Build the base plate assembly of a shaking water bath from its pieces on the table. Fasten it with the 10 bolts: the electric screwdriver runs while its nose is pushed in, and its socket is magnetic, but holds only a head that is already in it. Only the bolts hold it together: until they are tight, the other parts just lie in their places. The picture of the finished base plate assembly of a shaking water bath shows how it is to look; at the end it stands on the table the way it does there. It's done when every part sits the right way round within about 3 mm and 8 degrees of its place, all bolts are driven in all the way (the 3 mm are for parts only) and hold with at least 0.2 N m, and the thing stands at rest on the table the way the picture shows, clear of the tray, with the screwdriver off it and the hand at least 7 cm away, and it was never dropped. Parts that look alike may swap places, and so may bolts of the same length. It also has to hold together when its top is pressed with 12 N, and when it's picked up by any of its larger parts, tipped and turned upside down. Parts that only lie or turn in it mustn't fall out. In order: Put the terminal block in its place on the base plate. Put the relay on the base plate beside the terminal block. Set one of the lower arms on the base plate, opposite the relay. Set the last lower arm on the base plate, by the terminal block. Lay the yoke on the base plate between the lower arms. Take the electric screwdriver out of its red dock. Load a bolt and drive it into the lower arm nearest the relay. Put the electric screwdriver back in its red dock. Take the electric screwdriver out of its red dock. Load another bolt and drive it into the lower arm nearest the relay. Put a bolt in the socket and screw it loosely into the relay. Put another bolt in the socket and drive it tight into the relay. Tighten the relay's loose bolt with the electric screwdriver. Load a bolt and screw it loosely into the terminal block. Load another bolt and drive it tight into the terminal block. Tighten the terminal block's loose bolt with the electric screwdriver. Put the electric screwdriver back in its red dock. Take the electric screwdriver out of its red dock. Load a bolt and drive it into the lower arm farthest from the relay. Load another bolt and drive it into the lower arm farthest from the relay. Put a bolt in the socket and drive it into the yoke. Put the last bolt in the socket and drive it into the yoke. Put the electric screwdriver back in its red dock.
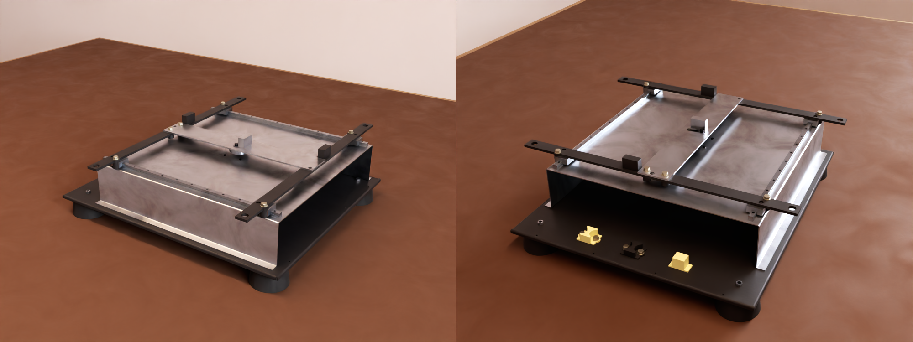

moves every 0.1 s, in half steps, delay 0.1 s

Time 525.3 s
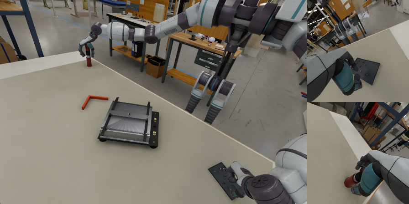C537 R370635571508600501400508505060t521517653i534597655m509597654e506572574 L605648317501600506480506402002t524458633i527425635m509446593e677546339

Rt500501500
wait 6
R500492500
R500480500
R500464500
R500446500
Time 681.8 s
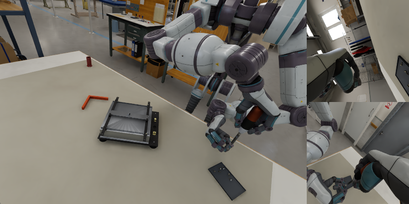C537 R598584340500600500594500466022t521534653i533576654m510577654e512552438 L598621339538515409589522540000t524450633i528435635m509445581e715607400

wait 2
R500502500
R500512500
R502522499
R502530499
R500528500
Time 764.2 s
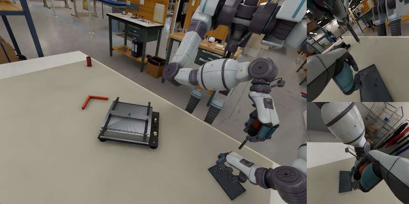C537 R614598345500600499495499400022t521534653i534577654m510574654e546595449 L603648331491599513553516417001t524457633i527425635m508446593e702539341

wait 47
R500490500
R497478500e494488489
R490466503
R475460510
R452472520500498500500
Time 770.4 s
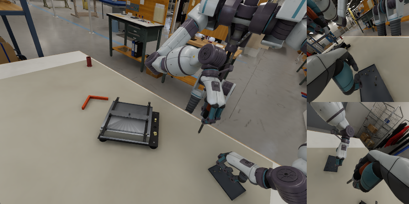C537 R569597363500600499504499400022t521534653i534577654m510574654e516593479 L603648331491599513553516417001t524457633i527425635m508446593e702539341

R404516534503494500500e450478571
R404516534500496500500
R405516535500496500500
R408518536500496500500
R410520534500496500500
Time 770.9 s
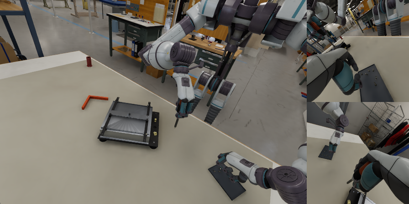C537 R542602372499600499509499400022t521534653i534577654m510574654e503588499 L603648331491599513553516417001t524457633i527425635m508446593e702539341

R426536529500496500500
R448554519
R475564510503498500500
R491558502
R500548500
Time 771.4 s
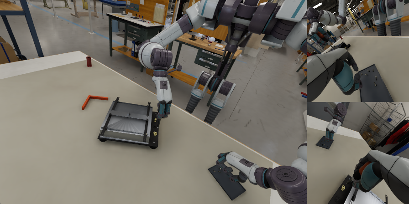C537 R525615379500600500512500401022t521534653i534577654m510574654e500586513 L603648331491599513553516417001t524457633i527425635m508446593e702539341

R503538500
R501524502t504524493
R500516503
hold
R500500500
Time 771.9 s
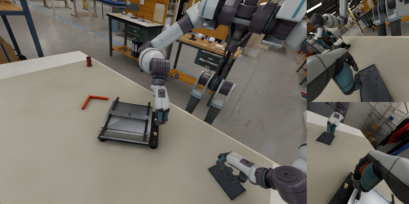C537 R525624379499600500513500401022t521534653i534577654m510574654e502589515 L603648330491599513553516417001t524457633i527425635m508446593e702539341

hold
hold
hold
hold
hold
hold
hold
hold
hold
hold
Rt505524493
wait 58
R500500500
R500504497
R500506497
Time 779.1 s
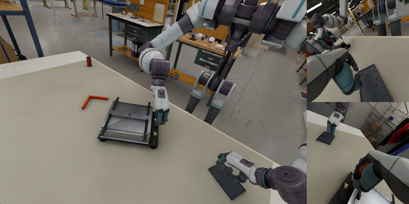C537 R525625379499600500512500401022t521534653i534577654m510574654e502589515 L603648331491599513553516417001t524457633i527425635m508446593e702539341

R499506498
R500504500
R500502500
R500500500
R500500500
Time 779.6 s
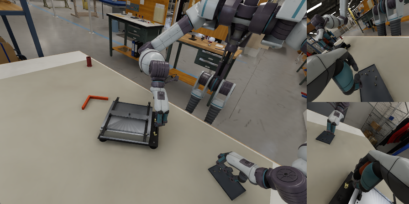C537 R525627379499600500513500401022t521534653i534577654m510574654e503590515 L603648331491599513553516417001t524457633i527425635m508446593e702539341

R501502502
hold
R500498500
hold
hold
hold
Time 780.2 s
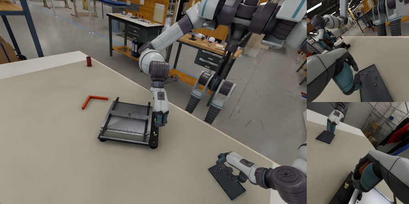C537 R525627379499600500513500401022t521534653i534577654m510574654e503590515 L603648331491599513553516417001t524457633i527425635m508446593e702539341

hold
R500500500
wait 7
R500500500
hold
hold
hold
hold
hold
hold
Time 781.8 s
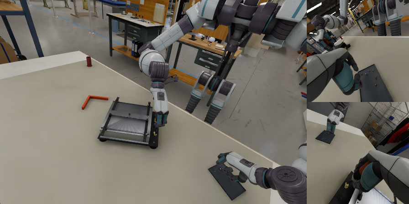C537 R525628379499600500513500401022t521534653i534577654m510574654e503590515 L603648331491599513553516417001t524457633i527425635m508446593e702539341

hold
hold
hold
hold
hold
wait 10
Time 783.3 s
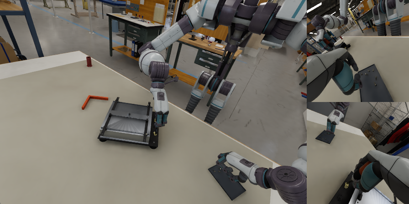C537 R525628379499600500513500401022t521534653i534577654m510574654e503590515 L603648331491599513553516417001t524457633i527425635m508446593e702539341

hold
hold
hold
Rt504524493
hold
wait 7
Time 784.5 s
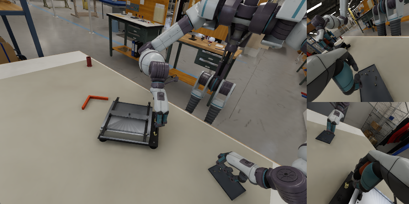C537 R525628379499600500512500401022t520534653i534577654m510574654e503590515 L603648331491599513553516417001t524457633i527425635m508446593e702539341

hold
hold
hold
hold
Rt505524493
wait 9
R499500498
hold
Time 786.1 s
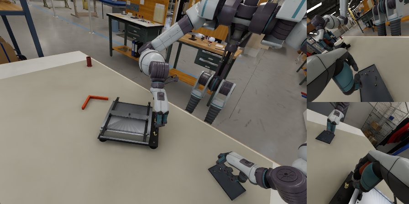C537 R525628379499600500513500401022t521534653i534577654m510574654e503590515 L603648331491599513553516417001t524457633i527425635m508446593e702539341

R499498498
R497498500
R497498500
R497498500
R497498500
